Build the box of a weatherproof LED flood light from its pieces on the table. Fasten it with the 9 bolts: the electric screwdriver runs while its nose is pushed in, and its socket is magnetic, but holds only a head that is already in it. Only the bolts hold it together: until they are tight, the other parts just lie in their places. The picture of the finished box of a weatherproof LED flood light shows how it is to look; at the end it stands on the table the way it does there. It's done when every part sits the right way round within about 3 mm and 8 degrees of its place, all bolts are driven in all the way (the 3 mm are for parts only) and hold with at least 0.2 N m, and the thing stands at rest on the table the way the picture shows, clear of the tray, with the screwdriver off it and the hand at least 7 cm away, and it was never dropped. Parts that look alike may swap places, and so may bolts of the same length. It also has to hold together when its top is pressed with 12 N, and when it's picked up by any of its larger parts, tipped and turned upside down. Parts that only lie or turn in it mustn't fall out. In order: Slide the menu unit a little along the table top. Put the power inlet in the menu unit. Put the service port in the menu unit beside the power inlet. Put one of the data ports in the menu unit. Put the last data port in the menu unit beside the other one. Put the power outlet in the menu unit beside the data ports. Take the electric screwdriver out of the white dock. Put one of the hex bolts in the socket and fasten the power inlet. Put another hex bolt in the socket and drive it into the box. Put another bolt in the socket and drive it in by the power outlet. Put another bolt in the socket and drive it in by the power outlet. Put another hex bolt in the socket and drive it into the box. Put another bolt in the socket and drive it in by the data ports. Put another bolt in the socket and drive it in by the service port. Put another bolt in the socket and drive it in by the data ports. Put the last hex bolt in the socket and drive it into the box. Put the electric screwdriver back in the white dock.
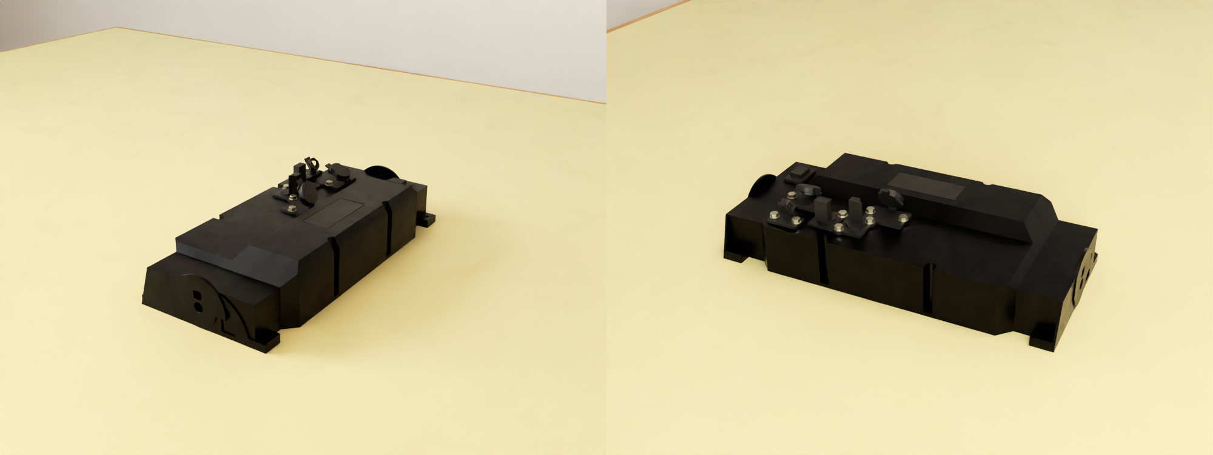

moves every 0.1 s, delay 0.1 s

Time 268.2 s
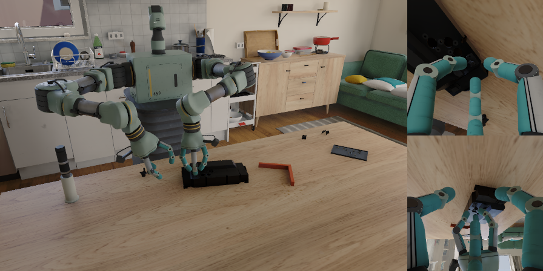C525 R461633472541589519505477597064t500460647i535520647m465520647e372573489 L490641485506600492504492400031t500524646i520489646m479488647e537567538

L501481502m497498500
L501489502i503498500
hold
hold
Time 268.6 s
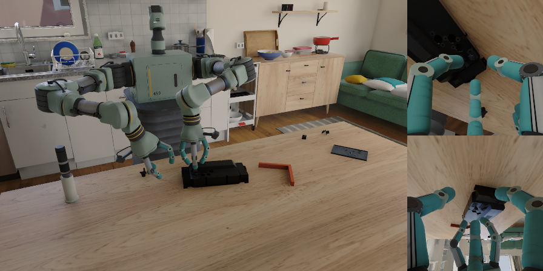C525 R461633472541589519505477597064t500460647i535520647m465520647e372573489 L490635485506600492504492400040t500528646i524486646m476486647e537563539

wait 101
L501496502
L503491504500498500500
L509486508500495501500
L519484516499488501500
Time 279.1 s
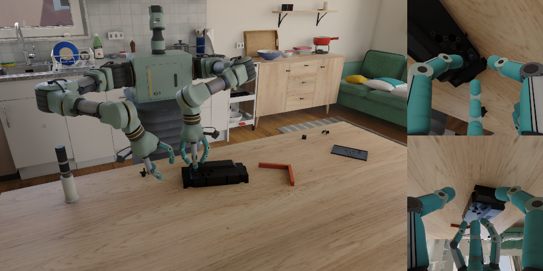C525 R461633472541589519505477597064t500460647i535520647m465520647e372573489 L491634485506600492504492400041t500529646i525486646m476486647e537562539

L530486524499482502500
L540491532499475502500
L546495537500471503500
L550498539500469503500
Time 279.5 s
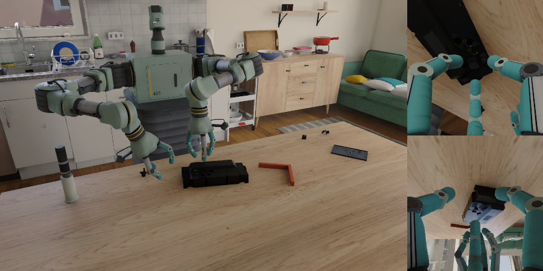C525 R461633472541589519505477597064t500460647i535520647m465520647e372573489 L499630492505600492523491403041t500529646i525486646m476486647e547559545

L551498540500469503500t500496500i496502500m504502500
L552499540500469503500
L552499540500469503500t500496500
L551499540500469502500t500497499i496502498m505503498
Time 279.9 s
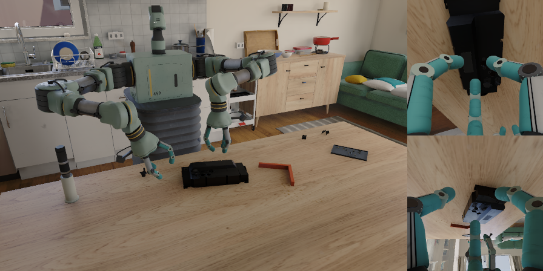C525 R461633472541589519505477597064t500460647i535520647m465520647e372573489 L516630505504600493556492418036t500526646i523487646m478487647e563560558

L550498541500469502500t500492497i489506495m512507495
L549498540500470502500t500487495i483510492m518510491
L550498539500470502500t500488495i485509493
L549499539500469502500t500506503i508496504m491495504
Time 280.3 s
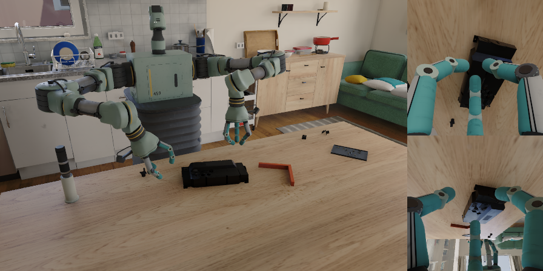C525 R461633472541589519505477597064t500460647i535520647m465520647e372573489 L534630519504600494583494444015t500518644i513492643m488493643e577563576

L549500539501469502500
L549501539501469502500
L550501539501469502500
L550501540500469502500
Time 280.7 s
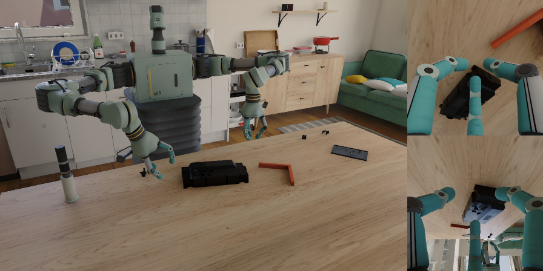C525 R461633473541589519505477597064t500460647i535520647m465520647e372573489 L551630532503600496597496478028t500523646i519490646m481490646e585565595

L550500540500469501500
L550500541500469501500i500499500
L550500540501469501500t500498499i498500499m502501499
L551500538501469501500t500493498i492504497m508504497
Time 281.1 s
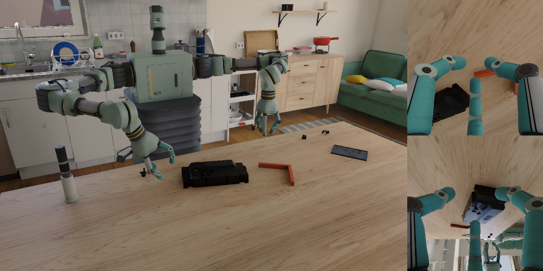C525 R461633473541589519505477597064t500460647i535520647m465520647e372573489 L569630545502600496599499515031t500524647i521489646m479489647e589569615

L551500537501469501500t500488495i485508493m515509493
L550499538500469501500t500485493i481511490m519511489
L550499539500469501500t500488495i485509492m516509492
L551498539500469501500t500508505i510495506m490494506
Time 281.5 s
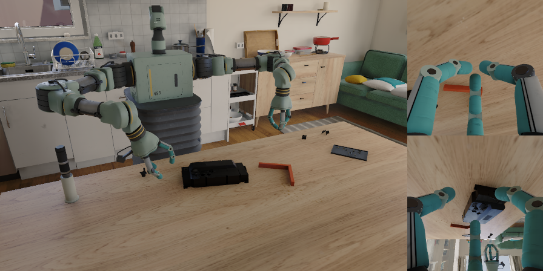C525 R461633473541589519506477597064t500460647i535520647m465520647e372573489 L587631558501600498587500550005t500513642i508495641m492496641e589571630

L551498538501469501500t500511506
L551498539501469500500
L550498539501469500500
L549497539501469500500
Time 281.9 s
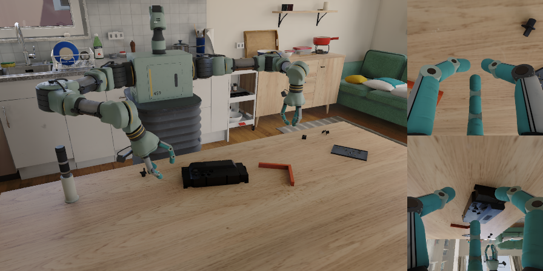C525 R461633473541589519506477597064t500460647i535520647m465520647e372573489 L602631570500600498566501575019t500519646i515492645m485492646e587574641

L548497538501470500500
L546497536501471500500
L540498531501474500500
L531498524501480500500
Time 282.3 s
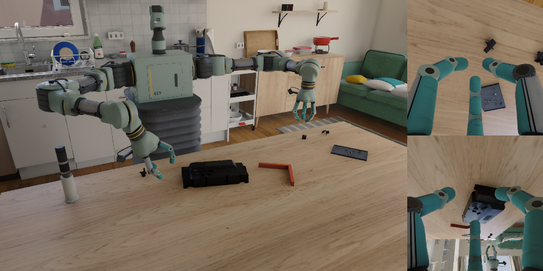C525 R462633473541589519506477597064t500460647i535520647m465520647e373573489 L622631585500600499531501595025t500521647i518490647m482490647e586574646

L519498516501487500500
L509498508
hold
hold
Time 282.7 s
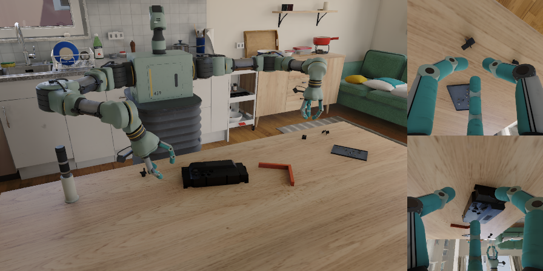C525 R462633473541589519506477597064t500460647i535520647m465520647e373573489 L630631591499600500512500599025t500521647i518490647m482490647e586574646

hold
hold
hold
hold
L499498501
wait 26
L498501501t500502500i502498500m498499500
L496505501
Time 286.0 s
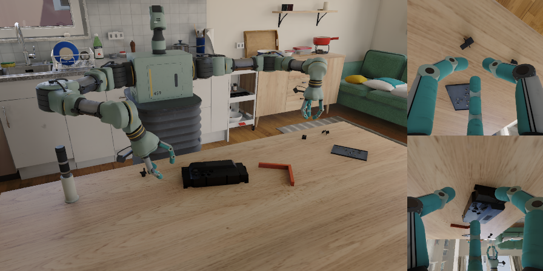C525 R461633473541589519506477597064t500460647i535520647m465520647e372573489 L631631591499600500512500599025t500521647i518490647m482490647e586574646

L495514502
L493525504
L493535506500499499500
L492540506
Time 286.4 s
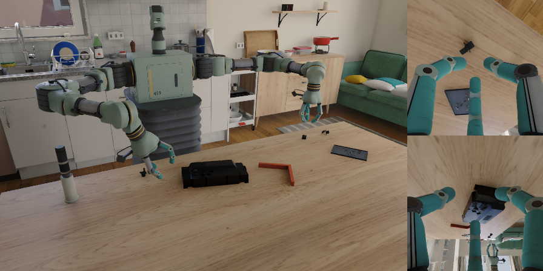C525 R461633473541589519506477597064t500460647i535520647m465520647e372573489 L629637592499600500512500599029t500523647i520488647m480489647e586575647

L493539505
L494535504
L495527502
L496518501
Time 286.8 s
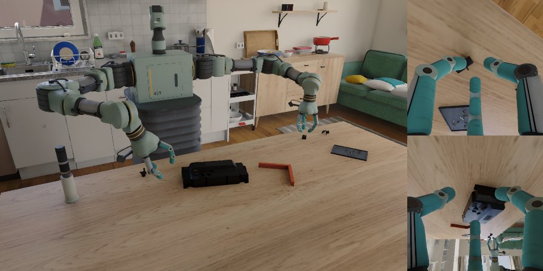C525 R461633473541589519506477597064t500460647i535520647m465520647e372573489 L627650593500600500511500599029t500523647i520488647m480489647e585577648

L497510500
hold
hold
hold
